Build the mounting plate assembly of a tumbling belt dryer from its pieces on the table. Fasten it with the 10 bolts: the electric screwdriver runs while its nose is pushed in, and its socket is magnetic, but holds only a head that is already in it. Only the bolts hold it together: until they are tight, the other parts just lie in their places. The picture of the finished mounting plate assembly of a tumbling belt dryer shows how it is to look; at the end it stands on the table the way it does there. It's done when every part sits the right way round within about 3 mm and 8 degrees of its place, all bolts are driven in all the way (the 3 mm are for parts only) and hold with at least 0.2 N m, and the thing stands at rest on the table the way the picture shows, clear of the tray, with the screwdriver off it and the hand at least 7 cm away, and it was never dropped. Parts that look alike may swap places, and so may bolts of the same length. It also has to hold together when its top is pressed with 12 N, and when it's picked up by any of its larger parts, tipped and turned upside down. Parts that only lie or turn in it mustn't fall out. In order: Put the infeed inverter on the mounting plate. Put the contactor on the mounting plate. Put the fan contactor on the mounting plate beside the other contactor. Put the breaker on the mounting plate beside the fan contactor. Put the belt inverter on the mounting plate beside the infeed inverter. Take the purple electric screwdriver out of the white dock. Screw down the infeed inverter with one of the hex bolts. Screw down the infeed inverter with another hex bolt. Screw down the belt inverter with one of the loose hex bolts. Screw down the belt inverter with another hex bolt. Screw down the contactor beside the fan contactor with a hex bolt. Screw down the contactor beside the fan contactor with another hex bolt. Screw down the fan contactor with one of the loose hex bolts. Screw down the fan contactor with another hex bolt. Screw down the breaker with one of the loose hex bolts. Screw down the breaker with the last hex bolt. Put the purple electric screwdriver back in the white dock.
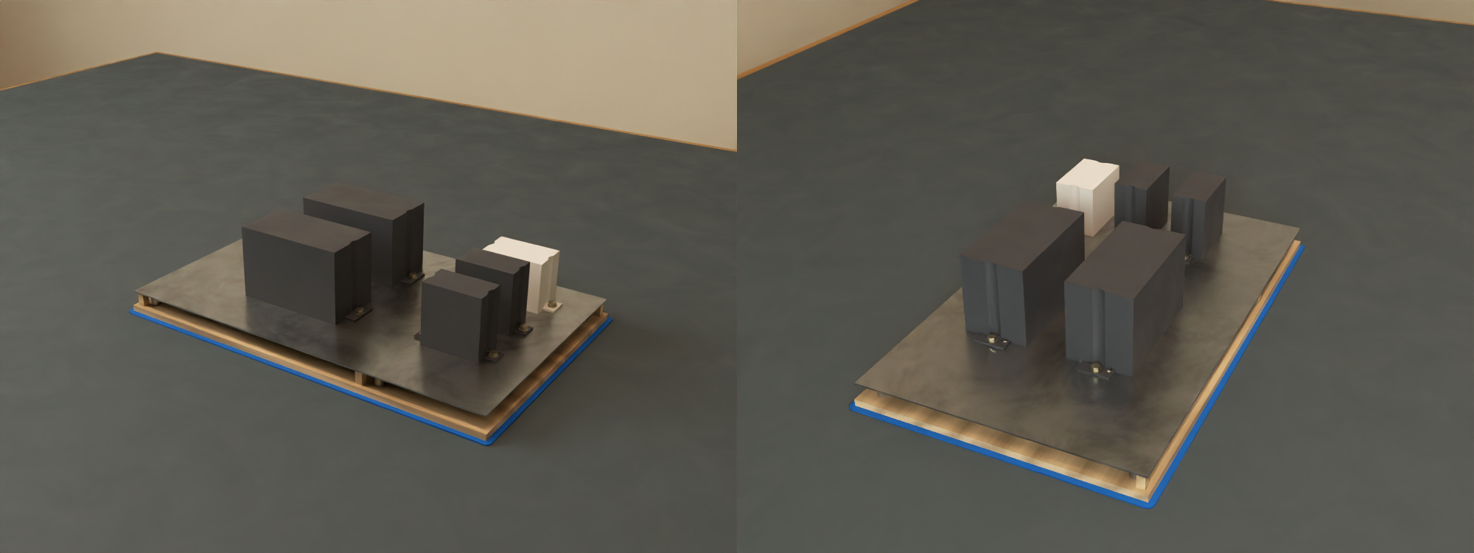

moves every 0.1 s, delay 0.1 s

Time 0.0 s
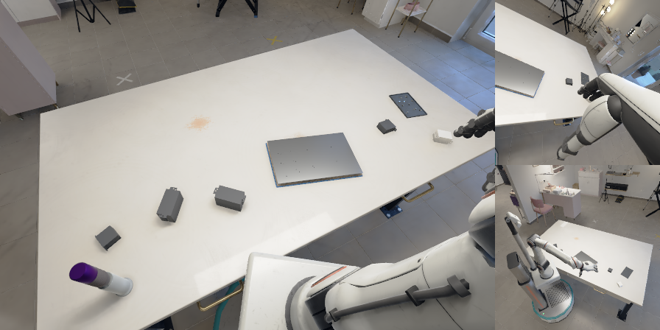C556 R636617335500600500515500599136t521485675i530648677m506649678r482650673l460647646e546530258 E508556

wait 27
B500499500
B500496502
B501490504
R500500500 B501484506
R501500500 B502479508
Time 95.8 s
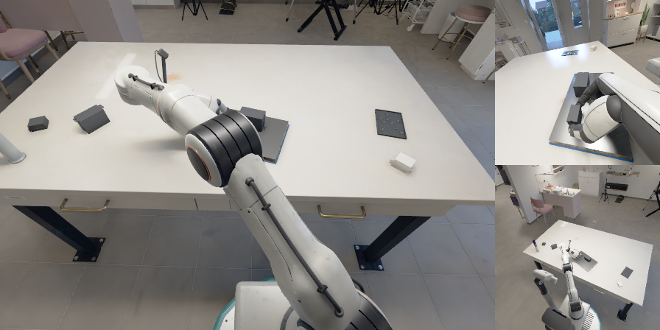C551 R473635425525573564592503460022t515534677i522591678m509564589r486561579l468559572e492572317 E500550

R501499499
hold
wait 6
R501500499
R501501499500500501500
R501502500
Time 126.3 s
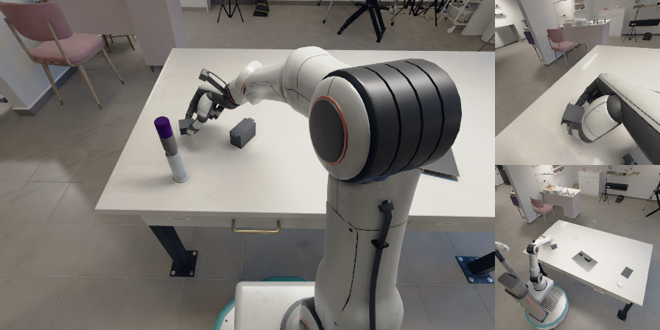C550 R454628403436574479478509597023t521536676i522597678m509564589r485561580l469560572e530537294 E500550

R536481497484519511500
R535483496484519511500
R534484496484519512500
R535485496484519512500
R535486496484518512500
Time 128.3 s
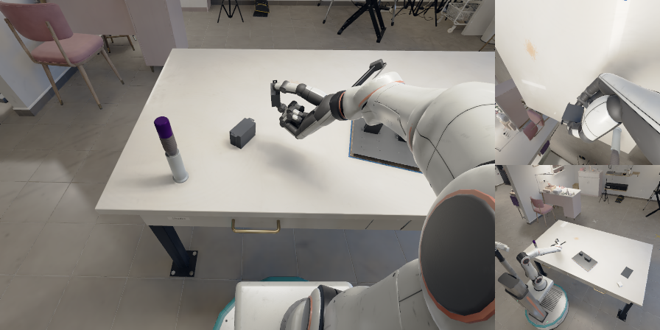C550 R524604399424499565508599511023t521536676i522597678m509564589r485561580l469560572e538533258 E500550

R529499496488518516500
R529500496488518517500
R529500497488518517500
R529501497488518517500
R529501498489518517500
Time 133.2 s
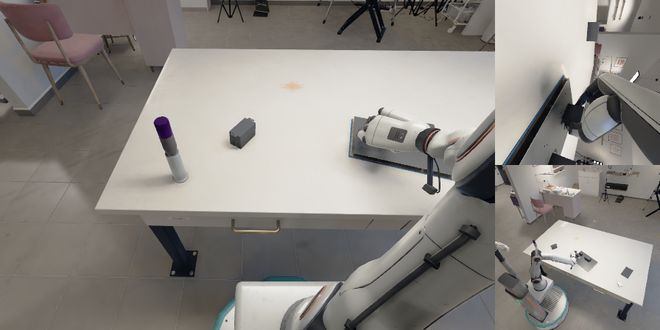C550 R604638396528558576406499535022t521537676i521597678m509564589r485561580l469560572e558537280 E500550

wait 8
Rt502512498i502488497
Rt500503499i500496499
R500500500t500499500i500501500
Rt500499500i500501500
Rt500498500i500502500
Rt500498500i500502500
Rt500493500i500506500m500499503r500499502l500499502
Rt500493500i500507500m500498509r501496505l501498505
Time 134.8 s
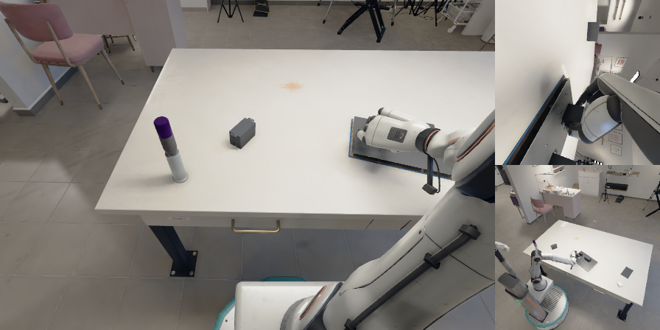C550 R604638397528559576406499535027t521534676i521600678m509564589r485561580l469560572e558537280 E500550

Rt501494500m500497510r500497509l502496506
Rm500498511r500499506l501499505
Rm500500508r500500504l500500505
Rr500500503l500500504
Rm500501503r500500503
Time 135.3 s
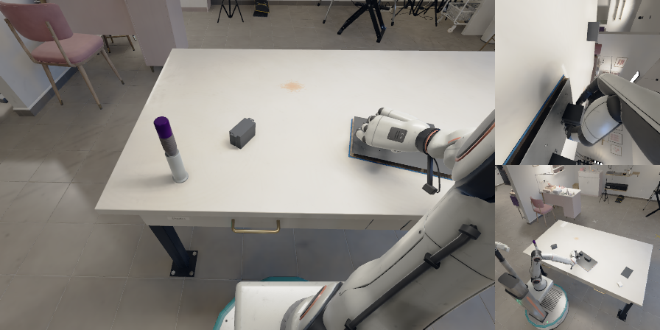C550 R604638397528559576406499535036t521527676i521607678m509561602r486558588l469557579e558537280 E500550

Rr500500503l500500502
Rr500500503l500500502
Rr500500503
Rl501499501
Rr500500501l501499501
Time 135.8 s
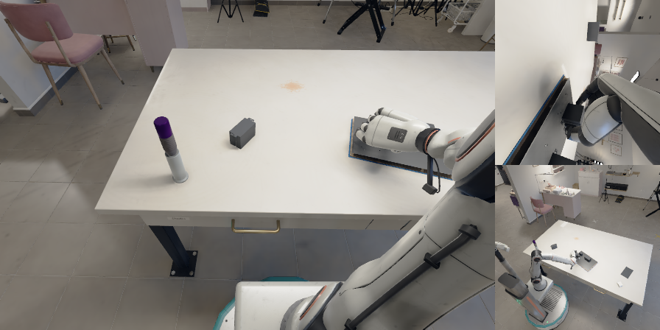C550 R604638397528559576406499535036t522527676i521607678m509562605r486557593l469556584e558538280 E500550

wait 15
R499497499
R499493499
R500486500500500499500
R500480500500498498500
R500478500498492493500
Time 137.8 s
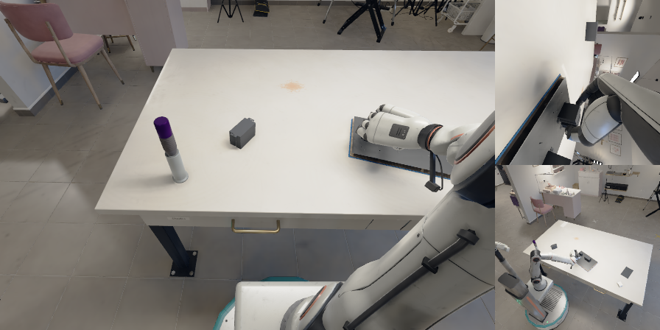C550 R604634397528558576406500535036t522527676i521607678m509562605r486557594l470555585e557537279 E500550

R502479499496485487500t500499500
R502482500495482485500
R502486500495481484500
R501489500495480484500
R501490501495480484500i500501500
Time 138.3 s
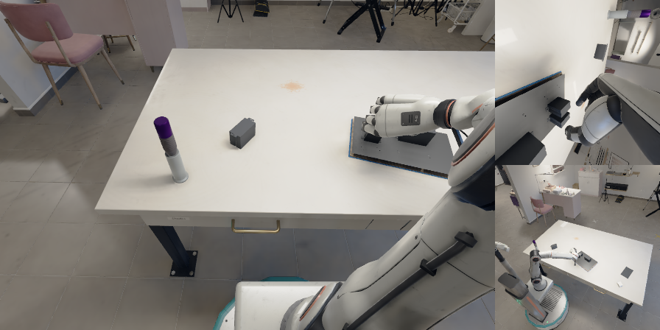C550 R604625396520557580403526505037t522526676i521607678m509562605r486557594l470555585e556537278 E500550

R502491501495479483500
R502492501495479483500
R501492500495480484500
R501492501495479484500t500499500
R501492501495479484500
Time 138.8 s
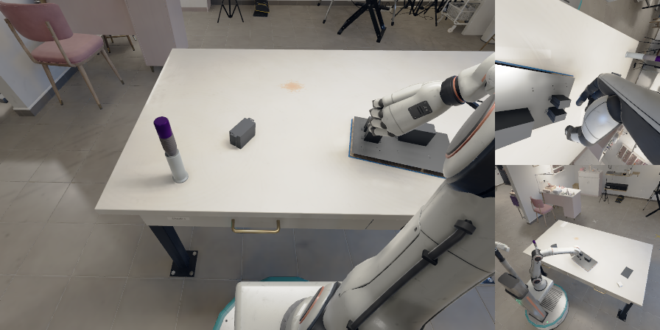C550 R604617397507560580421552468038t522526676i521608678m509562605r486557594l470555585e556535283 E500550

R502493501495479484500
R501494501496479484500
R501495502495478484500
R500495502495479485500
R500496501495479485500
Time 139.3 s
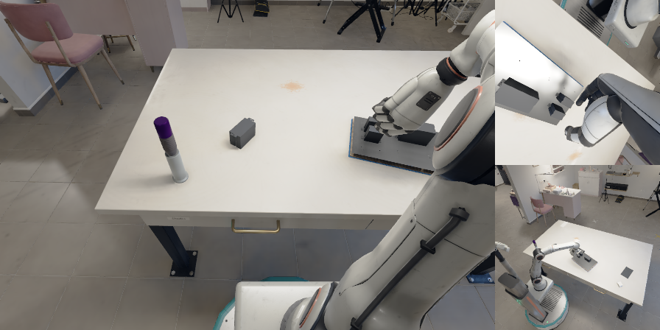C550 R604617397492567574463567436039t522525676i521608678m509562605r486557594l470555585e558540288 E500550

R500497501495479484500
R500498502495479484500i500501500
R500499502495479484500
R500499502495479485500
R500499502495479485500
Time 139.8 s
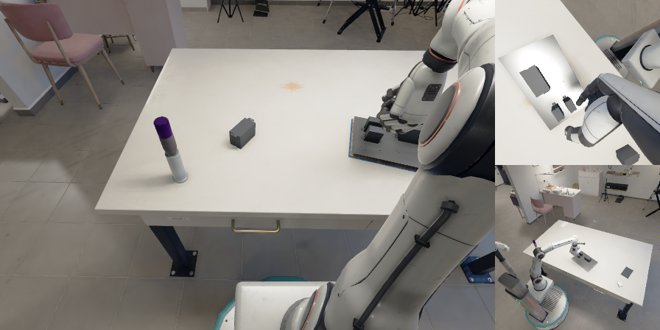C550 R604614397486575564507566425039t522525676i521609678m509562605r486557594l470555585e555537291 E500550

R500501502494480484500t500499500
R499501502494480484500
R498502502494480484500
R499503501494480484500
R499504501494480484500i500501500
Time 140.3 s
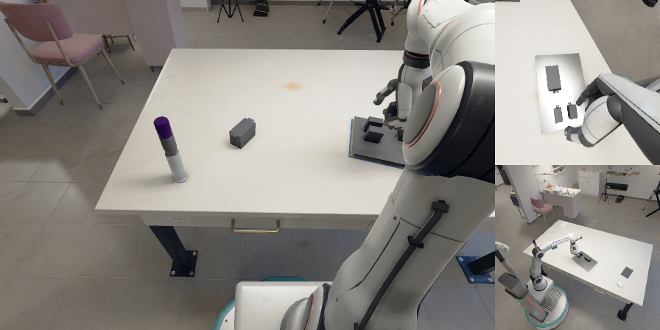C550 R605615398487587548557546432040t522524676i521609678m509562605r486557594l470555585e550537292 E500550

R498505501494481484500
R497505502494481483500
R497506502493481482500
R498507501493483483500t499499500
R498508501494485485500
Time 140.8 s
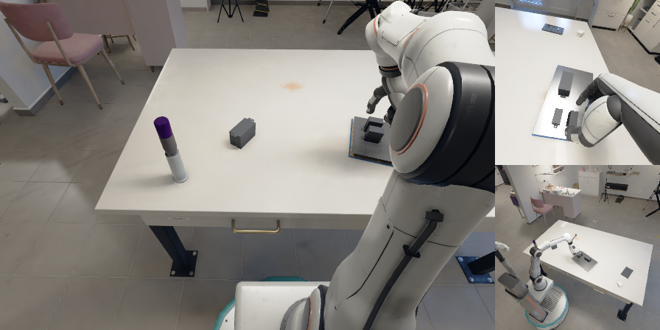C550 R605619398501594534588516455040t522524676i521610678m509562605r486557594l470555585e546535290 E500550

R498507500496487488500
R498506500497491491500
R499504499498495494500
hold
hold
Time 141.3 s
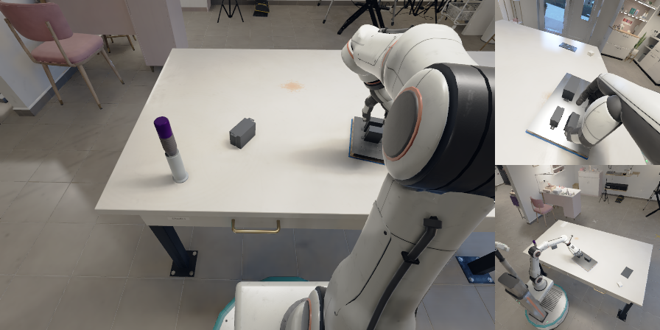C550 R604622399510595529595500469041t521523676i521610678m509562605r486557594l470555585e544535288 E500550

hold
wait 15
R500500499
R500502499
R500505498
R499510497
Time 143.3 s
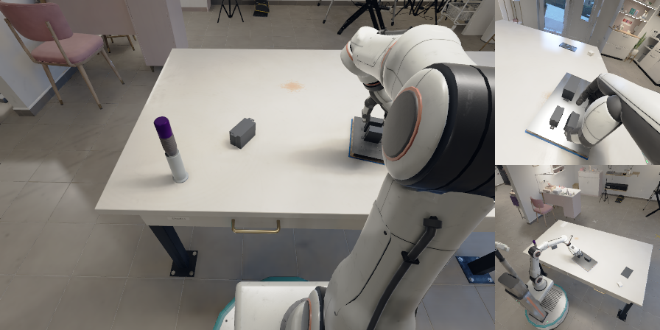C550 R604623398510595529595500468041t521523676i521610678m509562605r486557594l470555585e544535288 E500550

R499515497i500499500
R499516497
R499515497t500502500i500498500
R499511498t500505500i500496500m500500499r500500499l500500499
R500509499t501511499i501491499m500499495r500500496l500500496
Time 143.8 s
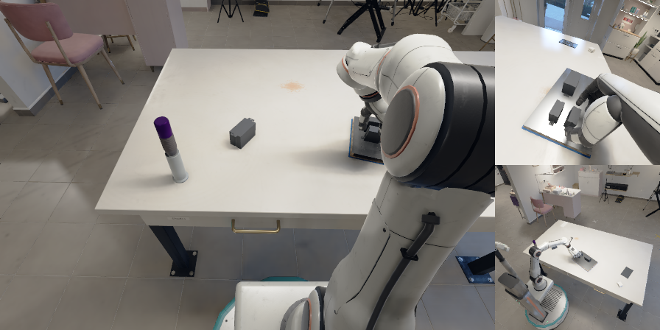C550 R604631397510595529595500468040t521524676i521608678m509562605r486557594l470555585e544535290 E500550

R500505499t501515498i501486498l501500496
R500503499t500498500i500502500m500500502r500500501l500500501
R500501499t499492501m500500503
Rt499489502i499509501m500500503
Rt500496501m500500501
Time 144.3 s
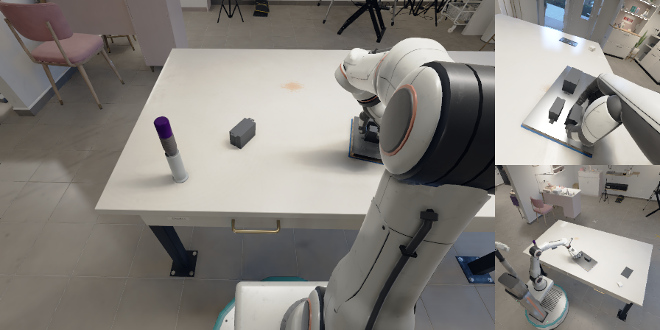C550 R604634397510595529595500468036t521526676i522607678m509561604r486557593l470555584e544536290 E500550

Rt500504500i500498500
Rt500508500i500495500
hold
Rt500505500i500496500
Rt500504500i500496500
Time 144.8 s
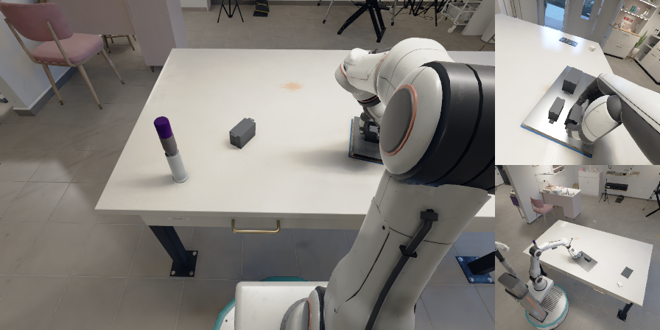C550 R604634397510595529595500468029t521532677i521603678m509561605r486557593l470555584e544536290 E500550

Rt500504500i500496500
Rt501504500i500496500
Rt501499500i500496500
Rt500498500i499495500
Rt500505499i500497499
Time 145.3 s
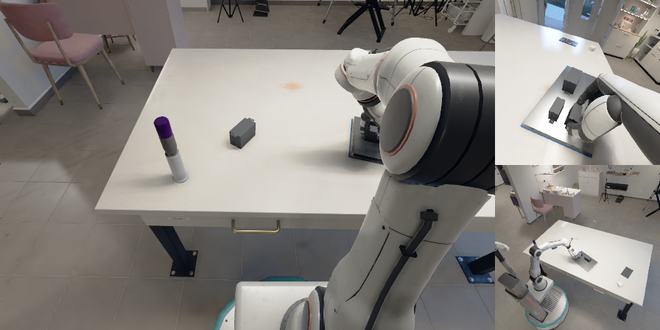C550 R604634397510595529595500468024t521534677i522599678m509561605r486557593l470555584e544536290 E500550

Rt501514497i501492498m500500497r500500497l501501497
Rt501520496i502487497m500499495r500500496l501501496
Rt501518496i502484497r500500496
Rt501517496i502483496m500500495r500500496l501501496
Rm500500495r500500496
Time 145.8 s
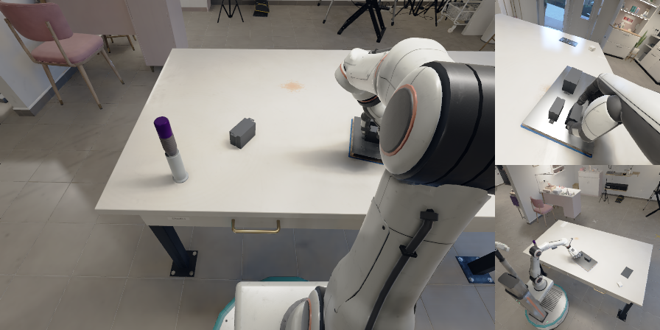C550 R604634397510595529595500468020t521538676i522598678m509561600r486557589l470556580e544536290 E500550

Rr500501496l500501497
Rm500500496r500501496l500501497
Rm500500496r500501496l500501497
Rm500500496r500501496l500501497
Rm500501497r499501497l500501497
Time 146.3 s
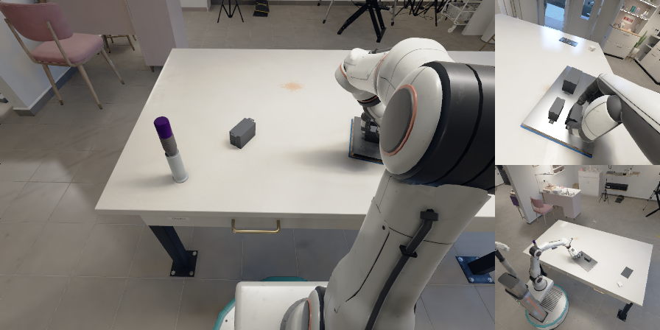C550 R604634397510595529595500468020t521538676i522597678m509561593r486558583l470558575e544536290 E500550

Rm500502498r499501497
Rm500502498r499502498l500501498
Rm500502498
Rr500502499
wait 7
R500498499
R500497501498500500500
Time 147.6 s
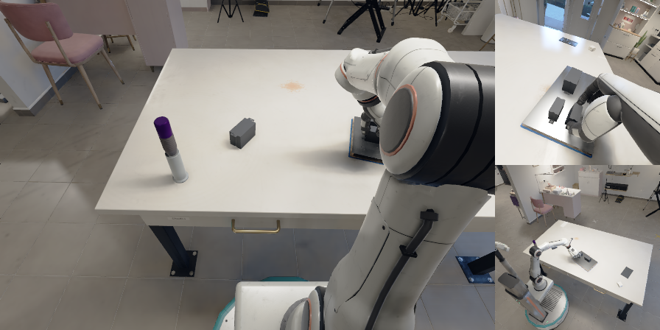C550 R604634397510595529595500468022t521538676i522597678m509564589r486561579l469560572e544536290 E500550

R500497505493500501500
R499498508491500502500
R499500505494500502500
R500501501
R500502498
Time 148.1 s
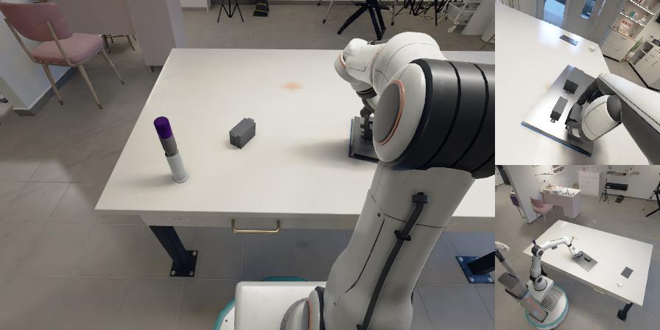C550 R603633399508598519595499468022t521538676i522597678m509564589r486561579l469560572e545538296 E500550

hold
R500501499
hold
hold
hold
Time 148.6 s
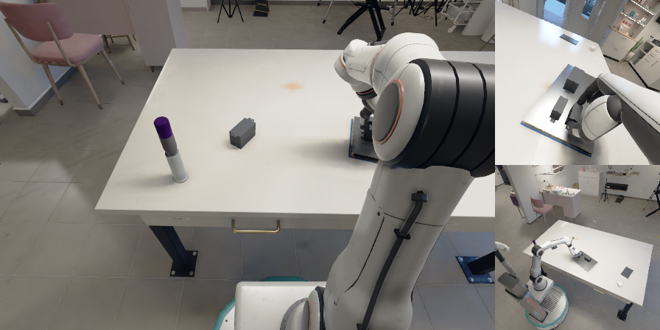C550 R604634399508598519595499468021t521538676i522597678m509564589r486561579l469560572e546538297 E500550

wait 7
Rt500508498i501491498
Rt500499500i500499500
R499499499i500501500
Rt500499500i500502500
Rt500498500i500502500
Rt500497500i500502500
Rt500491500i500508500m500499506r500498505l501498505
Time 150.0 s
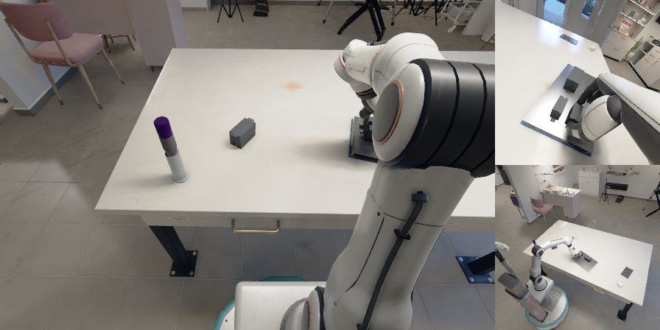C550 R603634399508598519595499468026t521535676i522601678m509564589r486561579l469560572e545538297 E500550

Ri500508500m500499508l500498504
Ri500504500m500499508r500498510l501497508
Rt500497500m499500508r500498507l500499505
Rm499499508r500500505l500500504
Rr500500503l500500502
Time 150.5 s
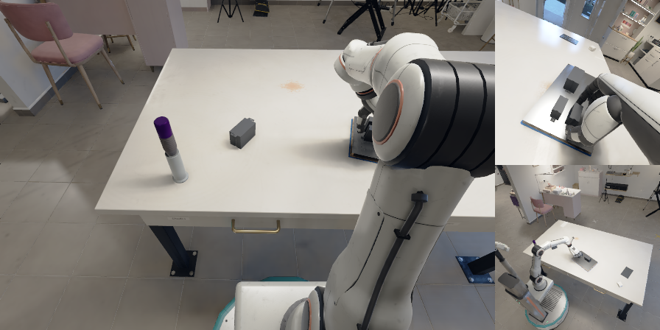C550 R603634399507598520595499468037t521526676i522607678m509562600r486558590l469557580e545538297 E500550

Rm500500503r500500503l500500502
Rm500500502l501500502
Rr500499502l501500502
hold
Rl500499501
Rl500499501
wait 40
R500497500
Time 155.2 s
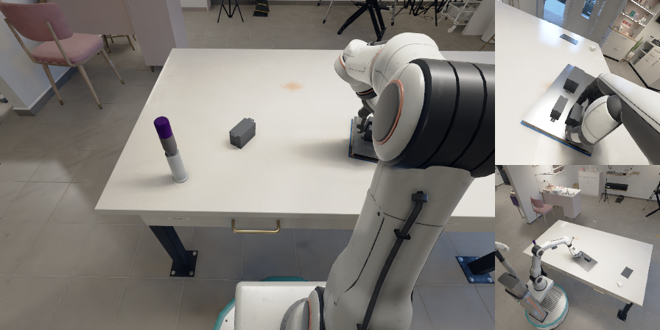C550 R603634399507598520595499468037t521526676i522607678m508562605r486557594l470556584e545538297 E500550

R500493499
R501486499
R501477499
R500470499
R500466499
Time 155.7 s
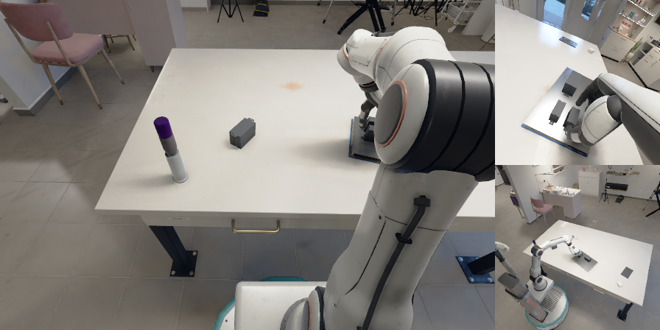C550 R604627399508598520595499468037t521526676i522607678m508562605r486557594l470556584e545537295 E500550

R500471499
R500479499
R500488500
hold
R500499499
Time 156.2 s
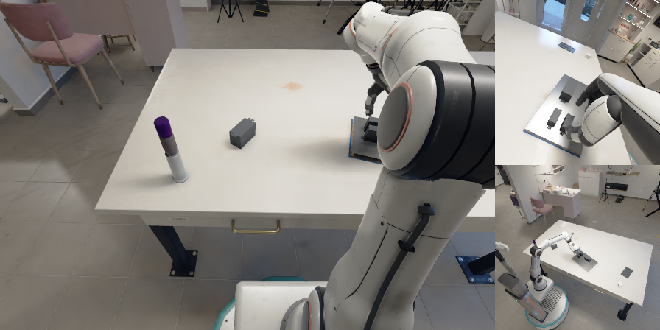C550 R604615399507598520595499468037t521526676i522607678m508562605r486557594l470556584e545536292 E500550

R500499499
hold
hold
B500499500
B499496500
B498490500
